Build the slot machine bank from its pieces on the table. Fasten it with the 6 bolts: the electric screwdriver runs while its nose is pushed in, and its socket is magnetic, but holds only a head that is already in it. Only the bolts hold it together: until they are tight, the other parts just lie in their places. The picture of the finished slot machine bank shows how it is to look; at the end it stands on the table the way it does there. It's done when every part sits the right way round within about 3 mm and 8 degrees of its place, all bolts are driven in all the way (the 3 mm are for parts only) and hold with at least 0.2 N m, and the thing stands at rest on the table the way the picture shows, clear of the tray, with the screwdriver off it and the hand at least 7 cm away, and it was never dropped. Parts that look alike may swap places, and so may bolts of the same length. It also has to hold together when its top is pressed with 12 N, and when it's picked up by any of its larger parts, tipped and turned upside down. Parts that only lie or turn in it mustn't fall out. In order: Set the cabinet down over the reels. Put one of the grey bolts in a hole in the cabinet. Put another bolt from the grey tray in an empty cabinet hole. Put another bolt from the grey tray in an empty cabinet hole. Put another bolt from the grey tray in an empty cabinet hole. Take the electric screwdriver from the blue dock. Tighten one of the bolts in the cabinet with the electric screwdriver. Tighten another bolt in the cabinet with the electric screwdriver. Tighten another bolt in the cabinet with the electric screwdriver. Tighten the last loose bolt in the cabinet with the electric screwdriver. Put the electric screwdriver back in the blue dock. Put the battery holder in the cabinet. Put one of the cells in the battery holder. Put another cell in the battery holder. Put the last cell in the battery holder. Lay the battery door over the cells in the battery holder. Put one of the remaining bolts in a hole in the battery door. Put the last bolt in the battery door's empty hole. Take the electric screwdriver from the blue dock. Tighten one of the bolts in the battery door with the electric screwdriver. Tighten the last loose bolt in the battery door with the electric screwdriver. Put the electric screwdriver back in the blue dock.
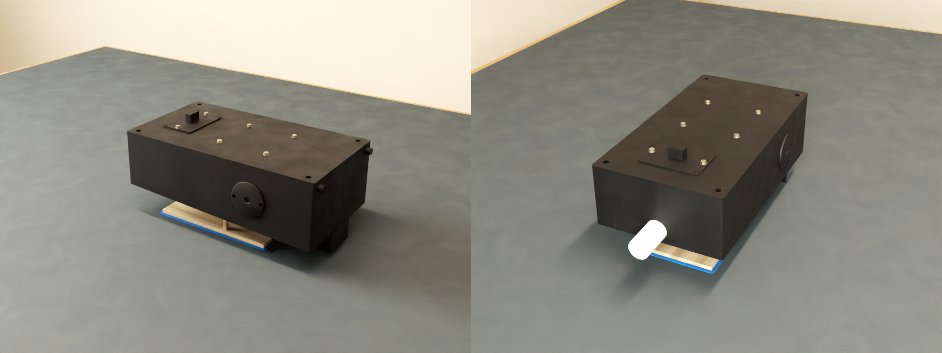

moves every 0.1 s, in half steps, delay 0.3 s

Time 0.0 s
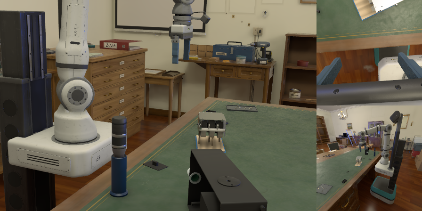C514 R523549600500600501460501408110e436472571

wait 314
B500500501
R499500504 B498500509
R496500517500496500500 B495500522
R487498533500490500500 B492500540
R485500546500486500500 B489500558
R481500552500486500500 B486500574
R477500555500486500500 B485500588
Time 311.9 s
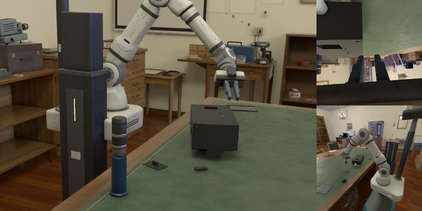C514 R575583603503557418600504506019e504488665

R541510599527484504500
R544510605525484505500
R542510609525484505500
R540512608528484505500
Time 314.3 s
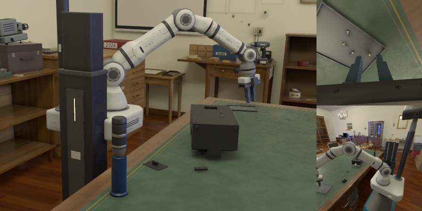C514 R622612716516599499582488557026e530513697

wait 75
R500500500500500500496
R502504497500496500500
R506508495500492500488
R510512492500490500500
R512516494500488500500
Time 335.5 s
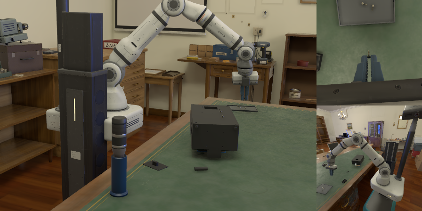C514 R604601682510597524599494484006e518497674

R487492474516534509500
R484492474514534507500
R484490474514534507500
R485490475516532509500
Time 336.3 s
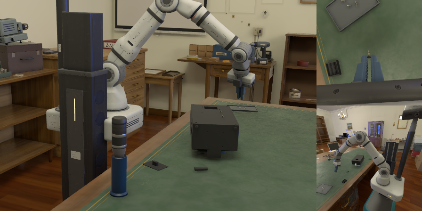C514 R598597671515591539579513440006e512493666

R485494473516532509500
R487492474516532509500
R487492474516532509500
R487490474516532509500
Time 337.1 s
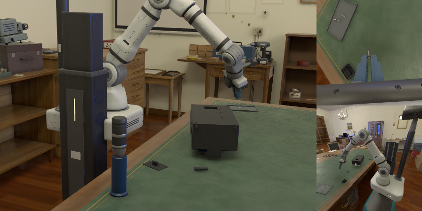C514 R591593659527582551536541416006e505490657

R489488473518532510500
R488490472519530508500
R488490472519530508500
R487490474519532508500
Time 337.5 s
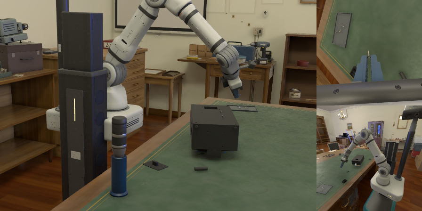C514 R588591654533577554516552416006e502489655

R487490474519532508500
R485490473519530508500
R490492476514524507500
hold
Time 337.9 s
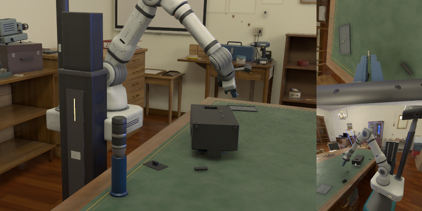C514 R585589648542571556494564423006e499488652

R500500500502502501500
hold
R500500500
hold
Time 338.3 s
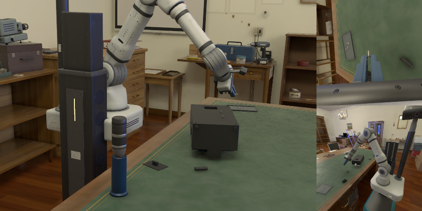C514 R583588645547568556481570431006e496487650

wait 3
R498500499502502501500
R495496489508514503500
R490492479515524506500
R488490472520530506500
R487490469522530508500
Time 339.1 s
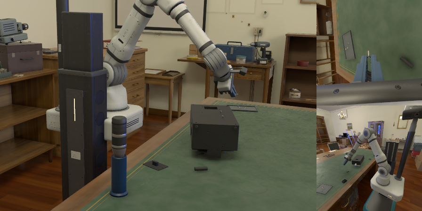C514 R583588645547568556481570431006e496487650

R488488472522530508500
R488488472523530506500
R487490469521530505500
R488490468521530505500
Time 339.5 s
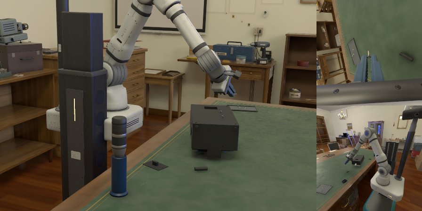C514 R581586639555563555465577447006e493486648

R489490470523530506500
R488490472523530506500
R486492471523530506500
R485490468524530504500
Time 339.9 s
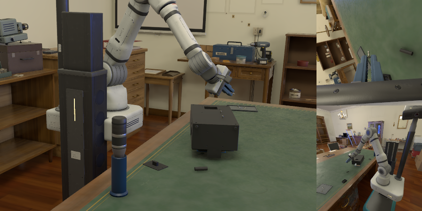C514 R578584633565556551453583469006e489485646

R487490467524528504500
R485492465522528503500
R484492467523528501500
R484490467525528503500
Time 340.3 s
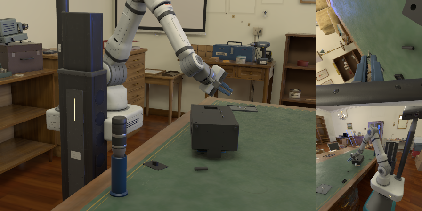C514 R575582627574550545446584495006e486484645

R487490467525528503500
R488490465523528501500
R486490464524528500500
R486490464524528500500
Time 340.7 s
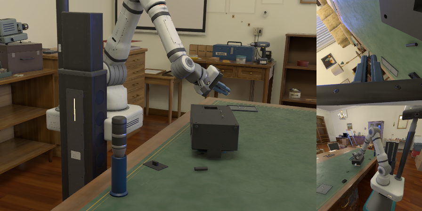C514 R571580619582544537446582521006e483483643

R486490464526528498500
R483488464526528498500
R483488464526528498500
R483488464526528498500
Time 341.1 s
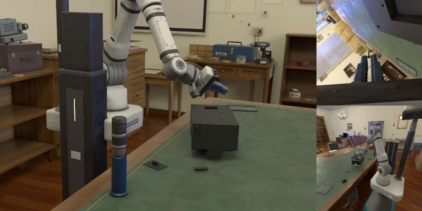C514 R568578612589538527454575547006e480483642

R484490463527526496500
R483492461527526496500
R484492463525526495500
R484490463526526494500
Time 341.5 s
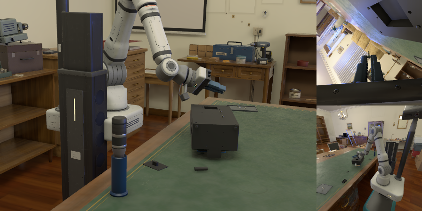C514 R564575604594532515467565568006e477482642

R483490461526526494500
R480492462526526494500
R480492462527526492500
R480492459526526491500
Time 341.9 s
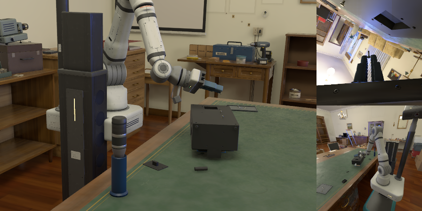C514 R560573595597526501487549586006e474482641

R477492455524526490500
R474492453524528490500
R471496446524528490500
R468500437524528490500
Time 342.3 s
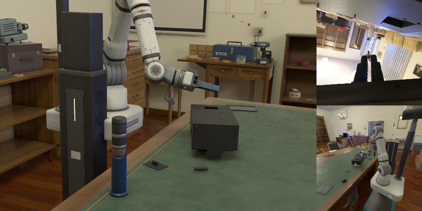C514 R556572588597521488504533594006e473482640

R464510425522528489500
R462524421521526490500
R469538432518522495500
R476546450513516499500
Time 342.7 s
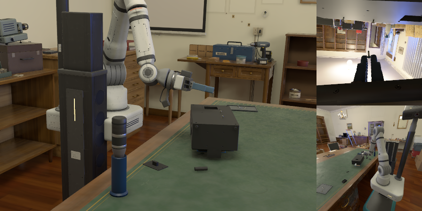C514 R549571577595517472525515596006e471483638

R485544473507508500500
R494534488
R499518497
hold
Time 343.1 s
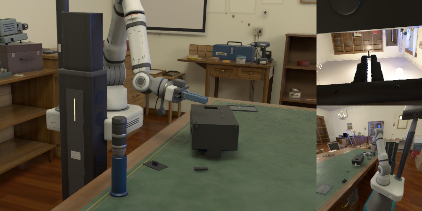C514 R542579562590517459541501591006e472489627

hold
hold
hold
hold
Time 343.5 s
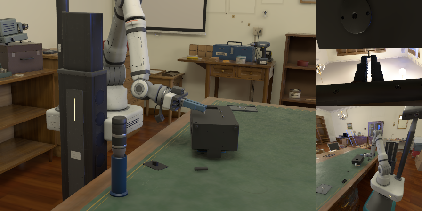C514 R541583561590517459542500591006e473490625

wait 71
R499502502502500501500
R496506502
R493510503
R492512504
R495512504
R499508502
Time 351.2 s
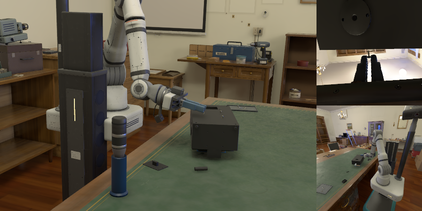C514 R540584562590518459542500591006e473490624

R503504499
R503502499
R503502499
hold
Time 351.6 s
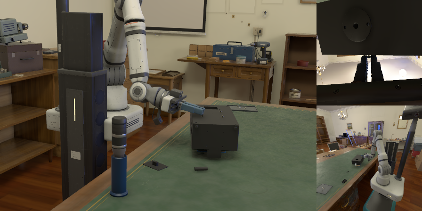C514 R540586562590518459542500591006e473491623

R502502501
R502500504
R503500502
hold
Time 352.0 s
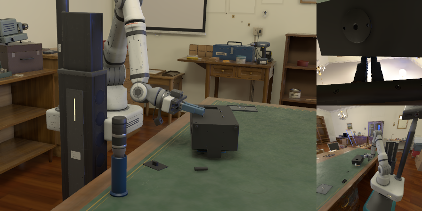C514 R540586562590518459541500591006e473492623

R502500497
R499498497
R497498498
R496498499
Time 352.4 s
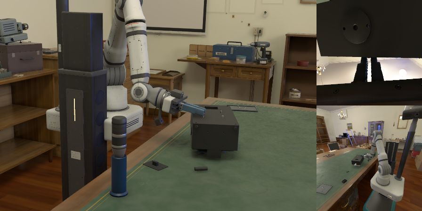C514 R541586562590518459542500591006e473492623

R496500502
hold
R502502504
R503502502
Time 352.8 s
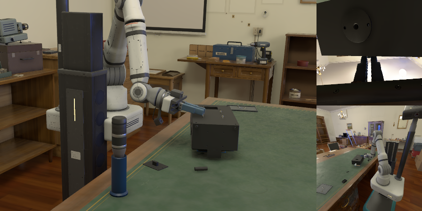C514 R540586562590518459541500591006e473492623

R504502501
R502502497
R499502497
R498502499
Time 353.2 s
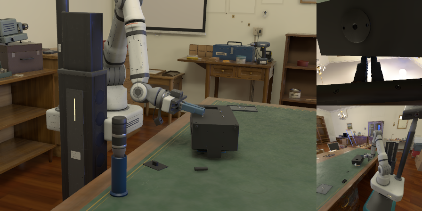C514 R540586562590517459542500591006e473491623

hold
R499500502
R499500504
R501500503
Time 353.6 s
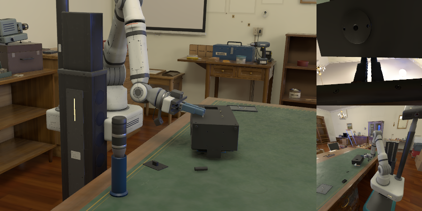C514 R540586562590518459541500591006e473492622

hold
R501500498
hold
R498502499
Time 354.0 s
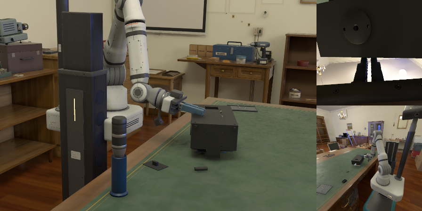C514 R540586562590518459542500591006e473492623

R497502501
hold
R498502499
R499504497
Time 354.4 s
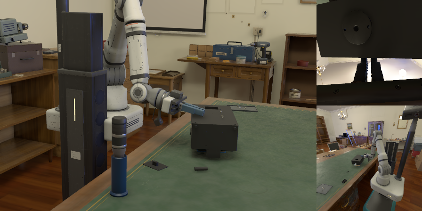C514 R540587562590518459541500591006e473492622

hold
R498502499
hold
hold
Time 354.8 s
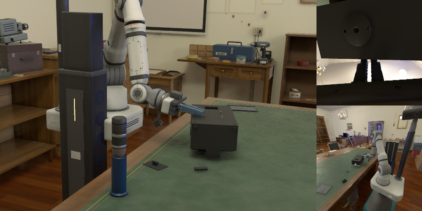C514 R540587562590518459541500591006e473492622

hold
hold
hold
hold
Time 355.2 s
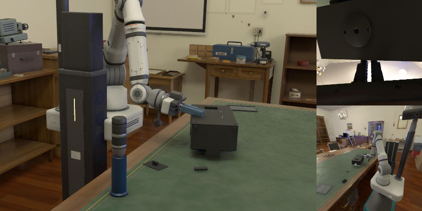C514 R540587562590518459541500591006e473492621

hold
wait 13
R500500500502500501514
R500500500502500501509
hold
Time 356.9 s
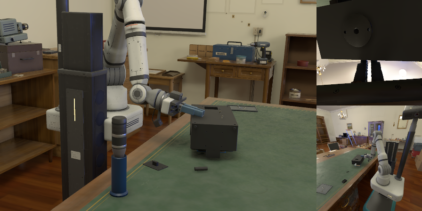C514 R540587562590518459541500591006e473492621

hold
hold
hold
hold
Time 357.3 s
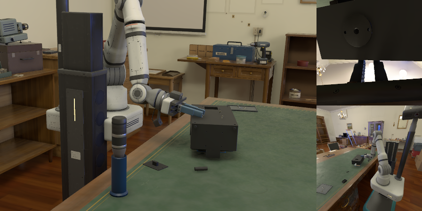C514 R540588562590518459541499591015e473492622

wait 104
R500496500
R502482501
R504466505
R512448525499500502500
R520440548498496503500
R535452570497492508500
